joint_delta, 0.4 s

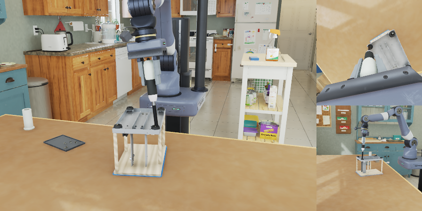R joints -8 37 63 8 75 10, 594 111 308, 7 15 -99, -6 -99 -15, 35. Torso joints 512. Base. Camera 1422 394 484, -92 -29 -28, -30 95 0

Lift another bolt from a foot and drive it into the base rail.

R510491522509485179467 B500500500
